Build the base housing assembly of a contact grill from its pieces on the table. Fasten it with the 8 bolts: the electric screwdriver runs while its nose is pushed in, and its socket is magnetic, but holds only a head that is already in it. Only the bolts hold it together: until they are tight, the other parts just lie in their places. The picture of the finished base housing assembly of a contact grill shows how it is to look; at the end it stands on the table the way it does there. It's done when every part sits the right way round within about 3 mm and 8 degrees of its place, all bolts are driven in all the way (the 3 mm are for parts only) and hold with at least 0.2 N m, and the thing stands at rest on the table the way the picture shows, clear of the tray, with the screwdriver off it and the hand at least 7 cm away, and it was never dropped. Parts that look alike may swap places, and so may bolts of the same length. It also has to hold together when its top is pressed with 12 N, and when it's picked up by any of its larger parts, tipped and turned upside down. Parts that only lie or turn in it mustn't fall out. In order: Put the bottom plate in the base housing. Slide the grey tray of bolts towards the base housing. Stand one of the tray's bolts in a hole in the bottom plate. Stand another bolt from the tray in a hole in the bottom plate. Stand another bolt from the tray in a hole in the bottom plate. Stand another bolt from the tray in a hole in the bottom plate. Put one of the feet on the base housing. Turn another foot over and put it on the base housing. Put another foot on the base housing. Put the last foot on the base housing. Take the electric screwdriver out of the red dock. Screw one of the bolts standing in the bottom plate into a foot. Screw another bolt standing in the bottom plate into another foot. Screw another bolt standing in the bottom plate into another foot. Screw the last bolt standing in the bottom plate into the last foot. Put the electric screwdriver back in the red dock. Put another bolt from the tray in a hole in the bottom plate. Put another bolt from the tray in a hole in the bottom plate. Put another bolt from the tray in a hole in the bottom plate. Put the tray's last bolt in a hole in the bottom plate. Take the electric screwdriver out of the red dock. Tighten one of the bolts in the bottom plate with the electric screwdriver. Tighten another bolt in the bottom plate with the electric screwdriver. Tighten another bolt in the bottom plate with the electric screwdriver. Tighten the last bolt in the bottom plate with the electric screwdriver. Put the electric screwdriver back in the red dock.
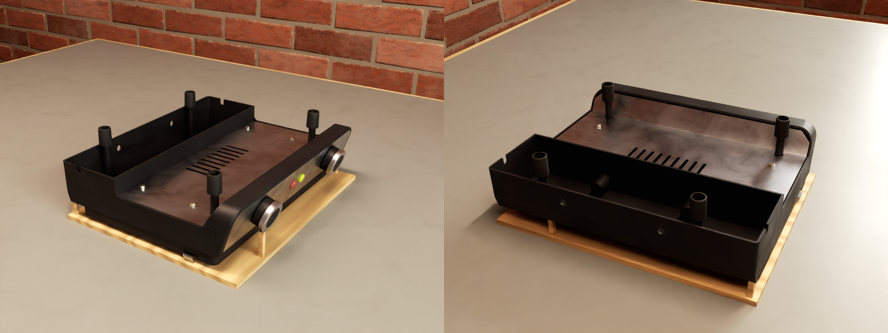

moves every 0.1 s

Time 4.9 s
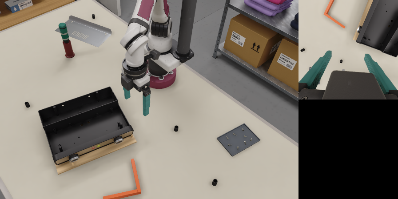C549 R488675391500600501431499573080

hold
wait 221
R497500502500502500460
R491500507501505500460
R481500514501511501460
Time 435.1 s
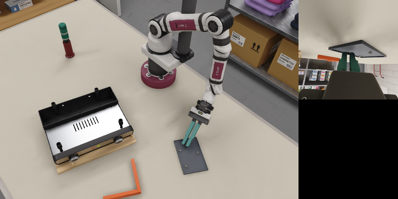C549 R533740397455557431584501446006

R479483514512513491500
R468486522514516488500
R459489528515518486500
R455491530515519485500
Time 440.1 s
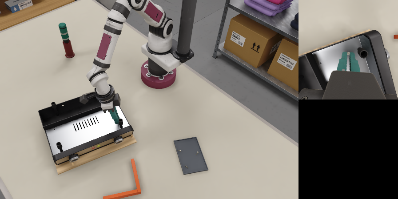C549 R467728417518598500506499400006

R500502500500501487500
R500502500500500487500
R500501499500500492500
hold
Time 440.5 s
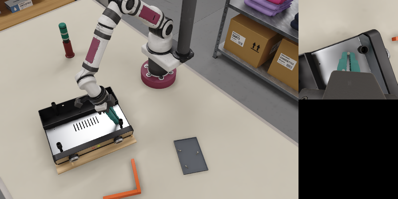C549 R466729417534594500505499400006

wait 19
R500500500
R500501500500500500514
R500501500500500500506
hold
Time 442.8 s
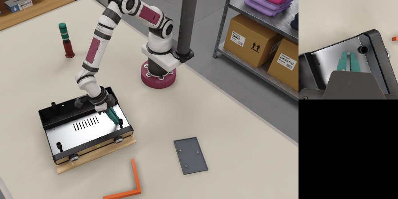C549 R466729417534594500505499400013

hold
R500499500
R500492501500498500500
R500482501500496501500
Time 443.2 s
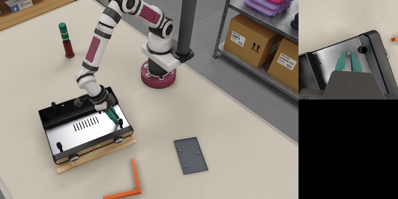C549 R466727417534594501506498400012

R505471500500493503500
R513464499500491504500
R522460498500490504500
R529460498500489503500
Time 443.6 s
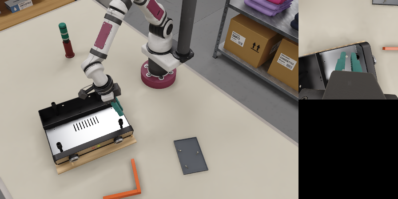C549 R472712416527596504519499402012

R532460497499488503500
R532460496499488503500
R535462495499488503500
R539467493499488503500
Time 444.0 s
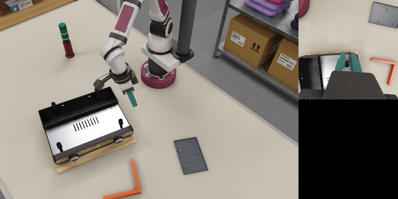C549 R486696414521598506535498406012

R544475489499488503500
R548484485499488503500
R549495482499489502500
R549504480498489502500
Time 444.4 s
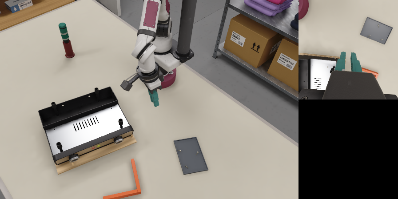C549 R502691409515599507548499412012

R545515480498489502500
R540524481497488503500
R535533482497488502500
R533539483497488502500
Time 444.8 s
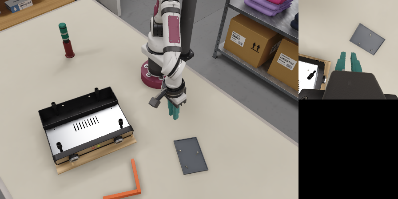C549 R520701401508599507564500423012

R532542484496489502500
R531543484496489502500
R531543484496489502500
R531543484496489502500
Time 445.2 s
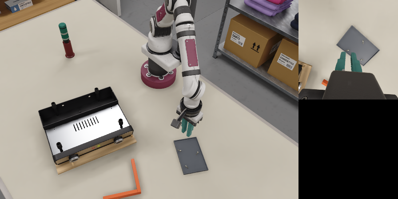C549 R533719394503600504575500434012

R530541484495489502500
R527539486495490501500
R521534489496492501500
R514528492497494500500
